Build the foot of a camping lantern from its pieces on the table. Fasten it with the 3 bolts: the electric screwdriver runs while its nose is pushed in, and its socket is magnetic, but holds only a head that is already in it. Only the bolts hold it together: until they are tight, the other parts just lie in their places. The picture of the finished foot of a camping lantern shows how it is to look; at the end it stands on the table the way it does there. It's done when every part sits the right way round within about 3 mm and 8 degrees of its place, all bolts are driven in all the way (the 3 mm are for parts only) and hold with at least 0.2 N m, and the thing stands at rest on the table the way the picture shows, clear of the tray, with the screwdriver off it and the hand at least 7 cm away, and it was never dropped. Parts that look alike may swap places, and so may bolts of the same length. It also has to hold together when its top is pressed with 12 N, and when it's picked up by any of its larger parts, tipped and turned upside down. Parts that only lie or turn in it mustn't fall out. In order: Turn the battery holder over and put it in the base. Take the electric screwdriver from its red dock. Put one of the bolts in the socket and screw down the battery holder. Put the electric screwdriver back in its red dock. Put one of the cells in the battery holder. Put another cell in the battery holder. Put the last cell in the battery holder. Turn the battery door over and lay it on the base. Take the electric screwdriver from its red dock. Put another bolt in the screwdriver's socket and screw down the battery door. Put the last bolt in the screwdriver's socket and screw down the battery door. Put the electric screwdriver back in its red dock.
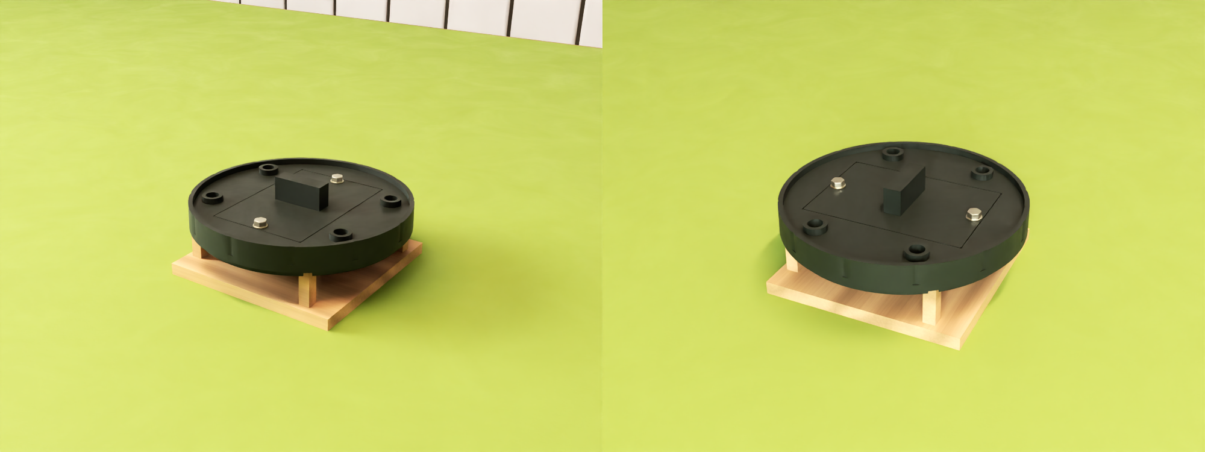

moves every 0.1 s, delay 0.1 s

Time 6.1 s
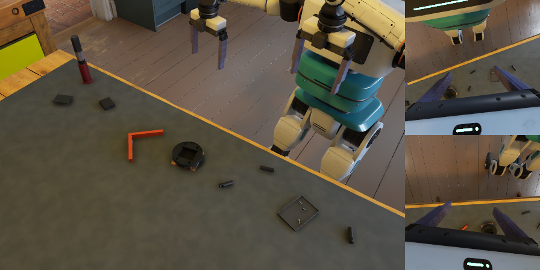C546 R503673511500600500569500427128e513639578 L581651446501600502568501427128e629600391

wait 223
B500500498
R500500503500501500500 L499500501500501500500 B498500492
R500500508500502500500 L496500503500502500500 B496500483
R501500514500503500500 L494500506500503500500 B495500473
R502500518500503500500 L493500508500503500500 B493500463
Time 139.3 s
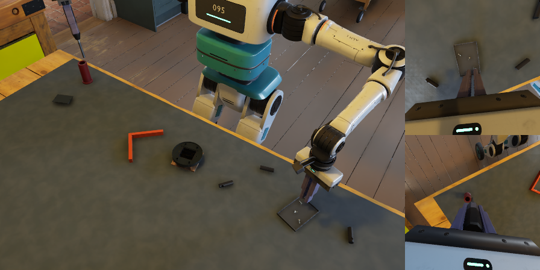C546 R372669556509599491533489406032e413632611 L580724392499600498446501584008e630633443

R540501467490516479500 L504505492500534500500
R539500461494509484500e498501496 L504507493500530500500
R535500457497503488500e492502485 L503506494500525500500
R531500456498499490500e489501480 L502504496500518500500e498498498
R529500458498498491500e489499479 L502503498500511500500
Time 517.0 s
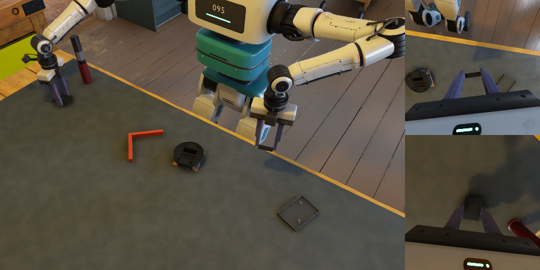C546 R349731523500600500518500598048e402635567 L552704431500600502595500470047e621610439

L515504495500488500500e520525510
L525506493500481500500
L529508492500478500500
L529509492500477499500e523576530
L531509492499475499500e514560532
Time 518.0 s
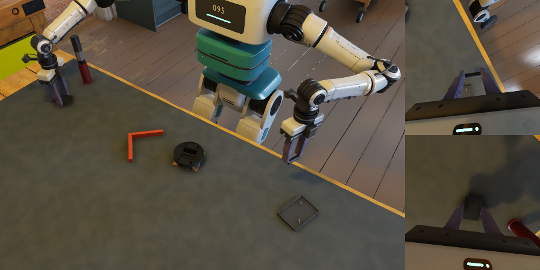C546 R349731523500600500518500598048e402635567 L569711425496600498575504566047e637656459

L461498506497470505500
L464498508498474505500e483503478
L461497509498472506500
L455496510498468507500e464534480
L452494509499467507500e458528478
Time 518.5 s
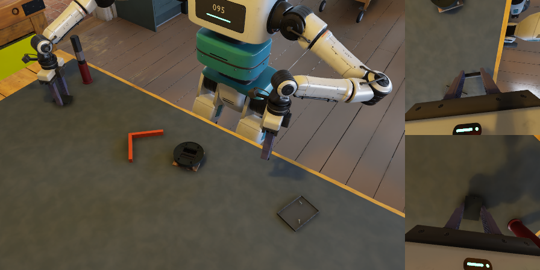C546 R349731522500600500518500598048e402635567 L547710430491599489526513596047e624662446

L451493508499466508500e455521477
L451495508499465509500e454515478
L451497509499466509500e454511480
L452497509500466510500e454506483
L453496510500466511500e455502485
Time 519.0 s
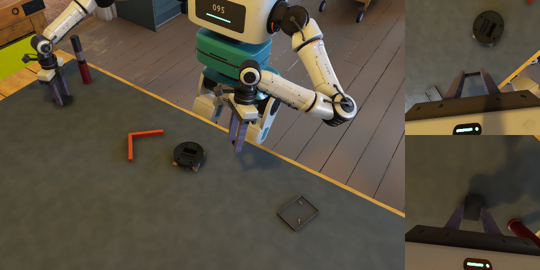C546 R349731523500600500518500598048e402635567 L520707435486597480460513591047e597670435

L454496511501466511500e456498487
L454496510501466512500e456495490
L454497509502467512500e457492492
L455498508502468512500e459490493
L463505507502474511500e469492496
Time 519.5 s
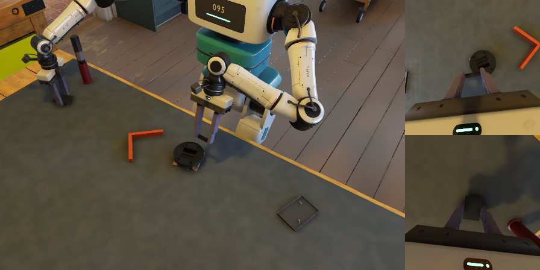C546 R349731522500600500518500598048e402635567 L494706441481594471412497548047e571667430

L476513505501483508500e484496499
L488516502501492504500e495498500
L496515500501497502500e502498499
L500510500
L500504500
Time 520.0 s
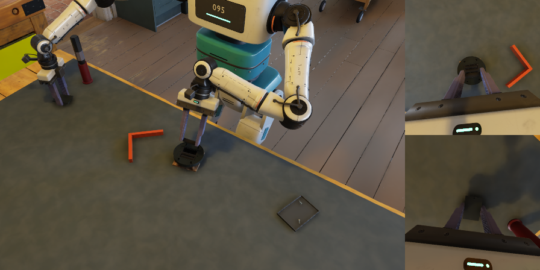C546 R349731522500600500518500598048e402635567 L487713442479593469406490533047e567665429

hold
hold
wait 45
L500502500
L500505500
L500508500
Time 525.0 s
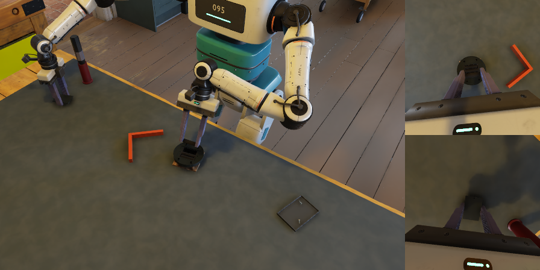C546 R349731523500600500518500598048e402635567 L487714442479593469406490533047e568666429

L500510500
L500510500
L499509500
L499509500
L499509500
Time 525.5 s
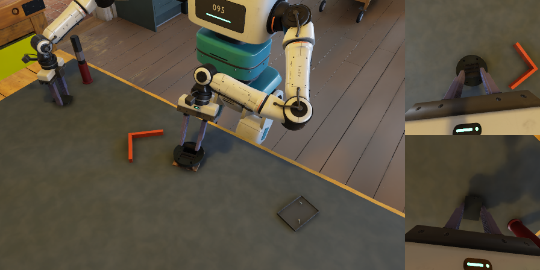C546 R349731522500600500518500598048e402635567 L487719442479593469406490533047e569668430

L499506500
hold
L500501500
hold
L500500500
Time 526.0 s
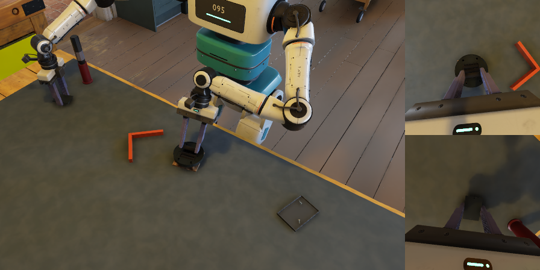C546 R349731523500600500518500598048e402635567 L487721442479593469406490533047e569669431

hold
hold
hold
hold
hold
hold
hold
hold
hold
hold
hold
L500500500500499500500
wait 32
L500501500
L500503500
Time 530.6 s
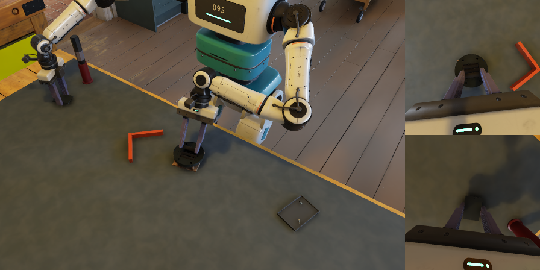C546 R349731523500600500518500598048e402635567 L487721442479593469406490532047e569669431

L501504499
L502504499
L502503499499500499500
L501502500499500498500
L500501500499500497500
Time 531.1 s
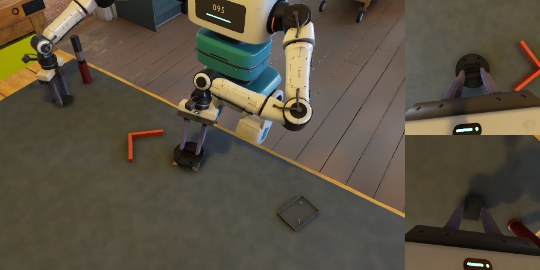C546 R349731523500600500518500598048e402635567 L487723442481593468406492532047e568669431

L500501500498500495500
L500501500498500495500e487495499
L500502500499500495500
L501503500499500497500e492493498
L501503500
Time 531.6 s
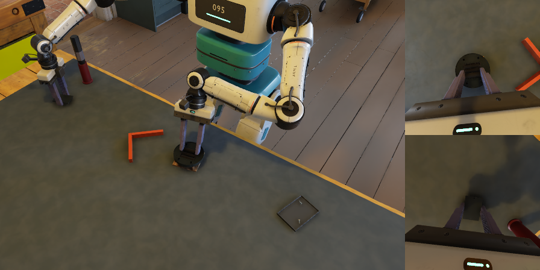C546 R349731523500600500518500598048e402635567 L487724442488593466405500533047e563667431

L500503500e498495498
L500503500
hold
L500502500
hold
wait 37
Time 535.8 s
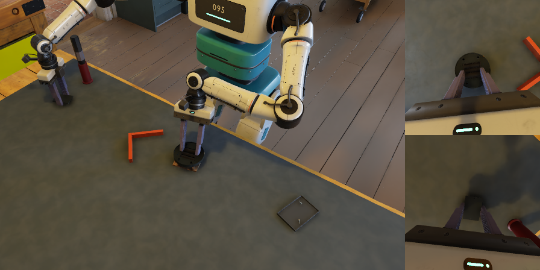C546 R349731523500600500518500598048e402635567 L487724442488593465405501533047e562666430

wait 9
L500502500500500500514
hold
hold
hold
L502504500501500499493
hold
hold
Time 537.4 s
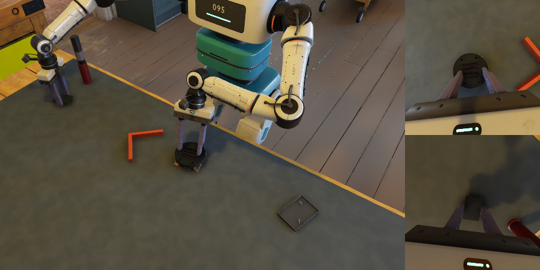C546 R349731523500600500518500598048e402635567 L487724442488593466406499533062e563666430

hold
hold
hold
hold
hold
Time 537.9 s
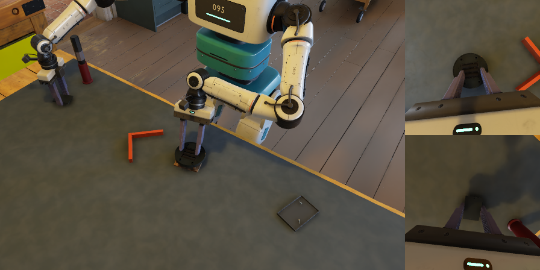C546 R349731523500600500518500598048e402635567 L487724442488593466406499533049e563666430

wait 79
L501502500
R499494499 L501497500
R499486499 L501489500
R504475500499499499500 L498477502501498502500
R509467498498497496500 L493469505503496507500e499486493
R521465491495493491500e500484509 L483471509508490515500e506487493
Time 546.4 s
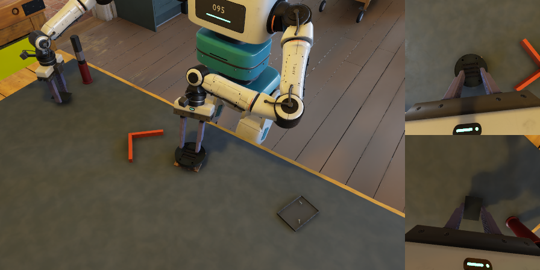C546 R350723522501600499517501599048e402630571 L487717443486593467405497531049e562662428

R533468482492489485500 L472477514515484523477
R543473476488486482500 L469482516520481527500
R549478473485484480500 L469484515523481527500
R549479474483483480500 L468483515525482525500e522518508
R546479474481484481500 L467483516527483524500
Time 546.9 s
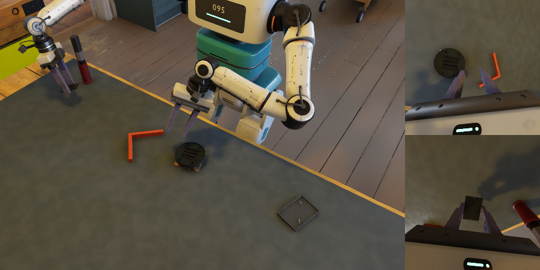C546 R371707510532593482495521598048e402628573 L471705451453588489413452491027e572668430

R545480474480485481500 L468482518529484522500
R546479474479486482500 L469480519531486521500
R545478473478487483500 L469480518533488519500
R544477473477489483500 L471480518535490518500e506524519
R544476474476490484500 L471480518536492516500
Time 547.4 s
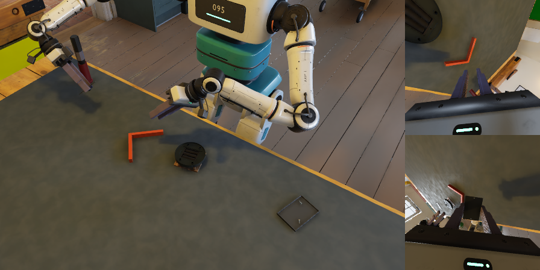C546 R395695496566565463483561578048e402635572 L454694461423561518444447437026e577681440

R545475476475491485500e501513500 L472480517537495514500
R545475475475493485500 L472479517537498513500
R544477475475494485500 L472479516537500512500
R539480477476496487500 L475480514536502510500
R532482481479498489500 L479481512532503508500
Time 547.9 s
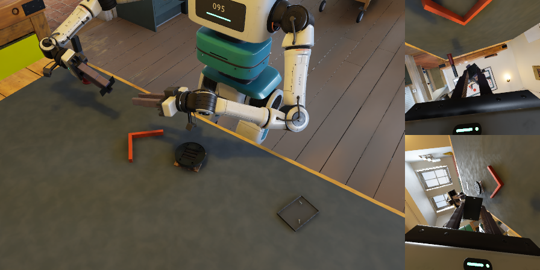C546 R419682481585524453495592538048e404644571 L438683471411519543456494411026e570692453

R522487488485499492500 L485485510524504505500
R514492493491499495500 L490491507515503503500
R507496497496500497500 L496496503507501502500
R502499499499500499500
L500500501
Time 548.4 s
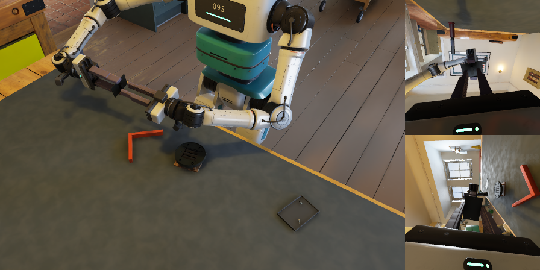C546 R428677476588504452505598518048e405649570 L432677474413497549451520415026e563696459

hold
hold
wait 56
L500500500500500500494
L496500502500501500500
L490501504500502499500e488501499
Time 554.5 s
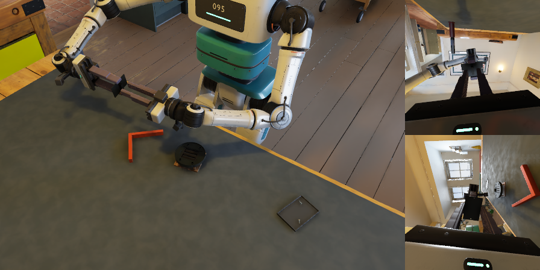C546 R428677476588505452505598518048e405649570 L432677475413497550451519415020e562696459

Re498497501 L488501505
L489500505
L494499504
hold
hold
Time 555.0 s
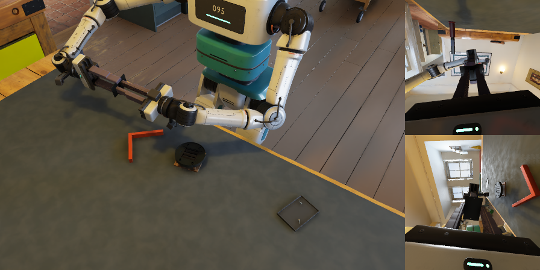C546 R428677476588504452505598518048e404648570 L427677477414498551450520416020e558696459

hold
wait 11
L500500500499499500500
L500500500499499500480
L500500500500500500500
hold
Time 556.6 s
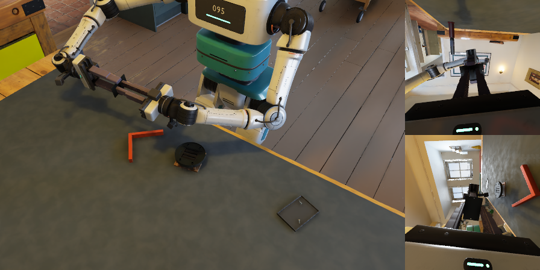C546 R428677476588504452505598518048e404648570 L427677477413498550451519415020e558696459

hold
hold
hold
hold
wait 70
R501500501500500500518
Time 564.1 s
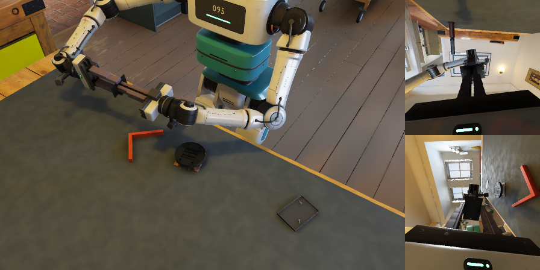C546 R428677476587505452505598518048e404648570 L427677477414498550450519415007e558696459

hold
hold
R500500500
hold
R497499501
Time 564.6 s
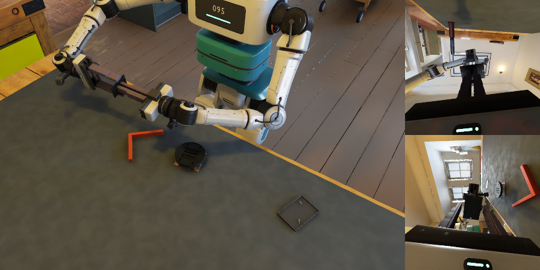C546 R428677477587505452505598518066e404648571 L427677477414498550450519415007e558696459

R494498503
R487497508
R480497513501500500500
R474499518507500502500 L502502499498500499500
R473501524515501504489 L505504498494500498500
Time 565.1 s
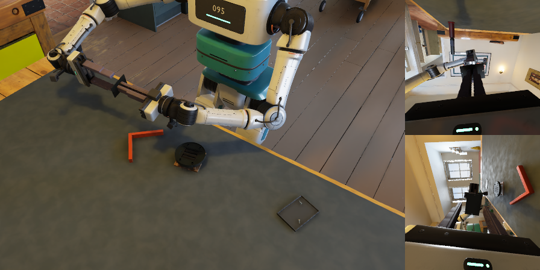C546 R420676482587508452504597523066e404647572 L428678477414500550451518415007e559696459

R474500529522502506500 L511507495487500496500
R475500531526504507500 L517511491479500494500
R476499532528506507500 L523517487472502492500
R477500534529508508500 L527521485467504490500
R477501535529510509500e503476524 L530522482466506488500
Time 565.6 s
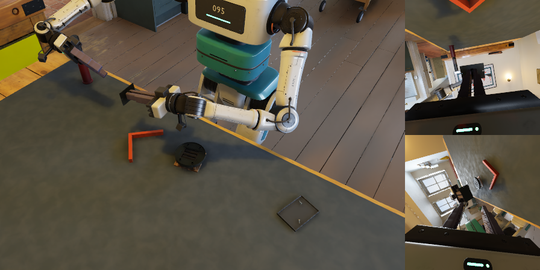C546 R406676500579541456498575566055e403635584 L438685471416531545449486415007e567687444

R477499535528511509500 L531522480466509487500e510470474
R476497535527512509500e504483520 L532521480467511487500
R474497535526514509500 L532520481469513485500e500473478
R474495536524516510500e506487519 L532516481470516484500
R474497538524517511500 L533518480471517484500
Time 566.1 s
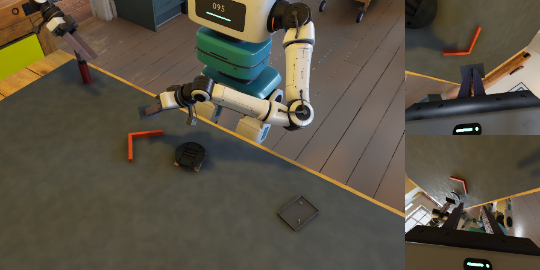C546 R393675520559574467511533594055e406627596 L456697460438574528425457449007e570670432

R474495537522518512500 L534516480473519483500
R475496537521519512500 L536517481475520481500
R474496536520520513500 L536515481477522480500
R473497537519521514500 L535514480479523479500
R474497537516521514500 L534514479482523478500
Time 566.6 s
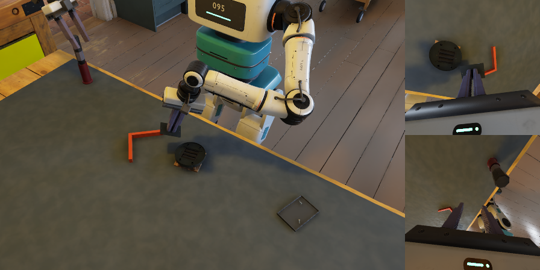C546 R378672541529594484544502590055e410624606 L475706448475597504403475503007e564656426

R475496535514521515500 L532515479484523478500
R478495531512519514500 L526519483488518481500
R482495526509515511500 L518524488493512487500
R487496518506511508500 L509523494496507493500
R492497511504507506500 L504518499
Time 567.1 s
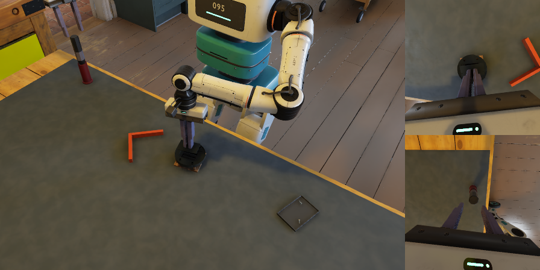C546 R368669557503600498571499571055e414626612 L487717440503599487406508534007e557653427

R495499506502503503500 L501511501
R498500502501501501500
hold
hold
hold
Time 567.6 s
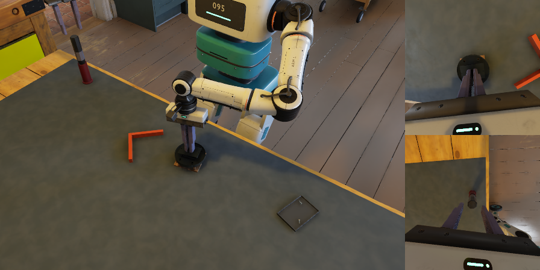C546 R366669558500600500573500569055e414626612 L488719440503599487406508534007e558654427

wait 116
L500502500
L501505500
L502507500
L501508499
L500508499
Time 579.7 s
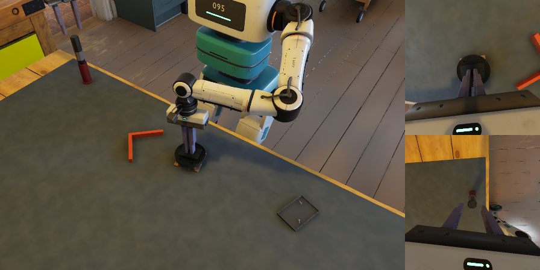C546 R366669558500600500573500569055e414626612 L488722440503599487406508534007e558656427

L501506500500499500500
L501504500
hold
R500500500
hold
hold
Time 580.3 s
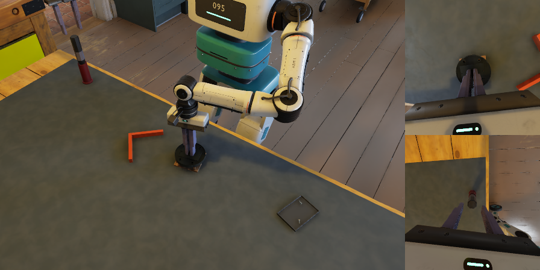C546 R366669558500600500573500569055e414626612 L488723440503599488406507533007e559656427

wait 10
L500502501
L499502502
L498502503501499499500
L499503504502499499500
L499504503505499499500
L500505503508500499500
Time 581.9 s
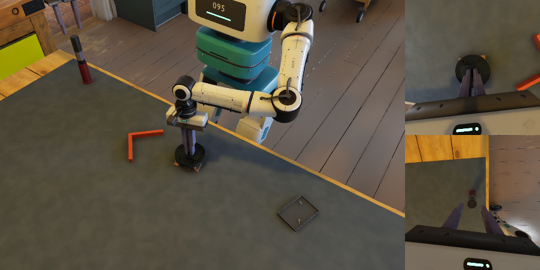C546 R366669558500600500573500569055e414626612 L488724440504599489406507532007e558656428

L499505502506501501500
L499504502502502503500
L499504501501503502500
L498504501502503501500
L499503502502501500500
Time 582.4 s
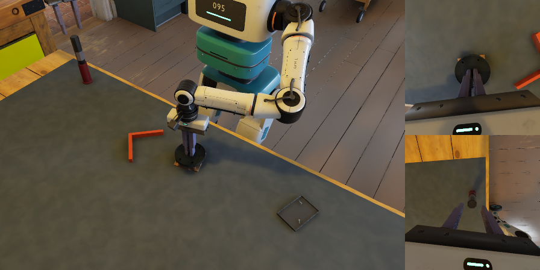C546 R367669558500600500573500569055e414626612 L488724440501600496406502535007e561657427

L499504503501499500500
L499504503501498501500
L499504503501498501500
L499504503502500501500
L498505502
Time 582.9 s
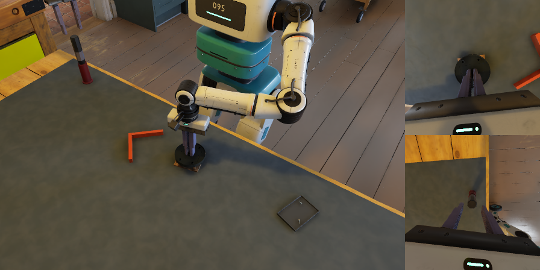C546 R367669558500600500573500569055e414626612 L488724441500600496406502533007e561657427

hold
L499505501
hold
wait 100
L500505501501500500514
hold
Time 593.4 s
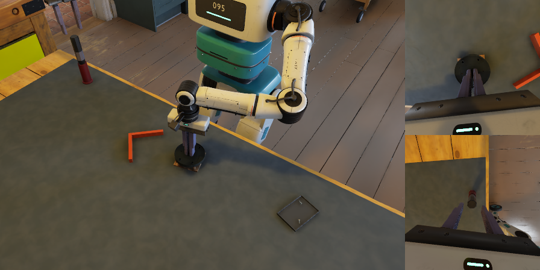C546 R367669558500600500573500569055e414626612 L487724441499600496406501533007e562657427

hold
hold
R500500500500500500495 L500502501
R500503500500499500500 L499497501
R500507500500498500500 L499490501
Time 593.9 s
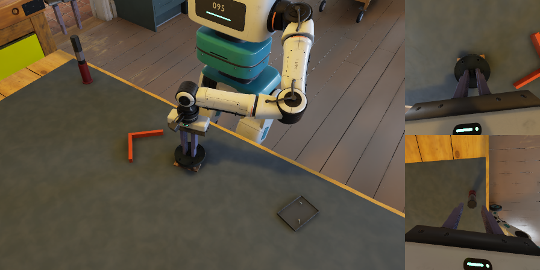C546 R366669558500600500572500569050e414626613 L487724441500600497406501533021e561657427

R499511501500496500500 L505480498500499500500
R499514500500495500500 L514474494500498500500
R500518499500497500500 L527479486500495500500
R500522499 L539488480501492500490
R500523500 L544495477501491500500
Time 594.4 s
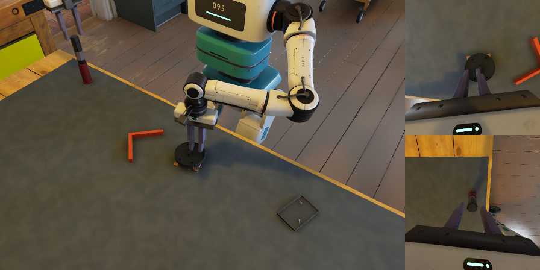C546 R366678558500600500568500573050e415627614 L499714435499600497403500526021e573652424

R500524501 L544498477500491500500
R500524500 L545499477500491499500
R500523499 L545498478500491499500
R500522500500499500500 L545498478500491499500
R500522500 L544498478500491499500
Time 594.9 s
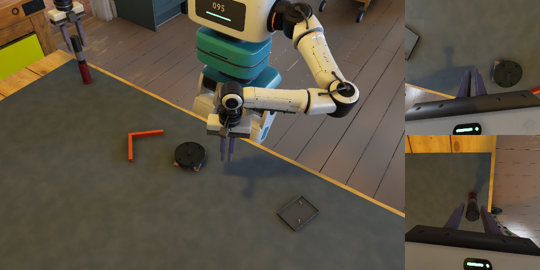C546 R366691558500600500568500573050e415629615 L523713422500600497400500509011e599648427

R500521500 L543499478501491500500
R501519500 L543499478500491500500
R500514500 L543499477500491499500
R500509500 L543498476500491499500
R500505499 L543497477500491500500
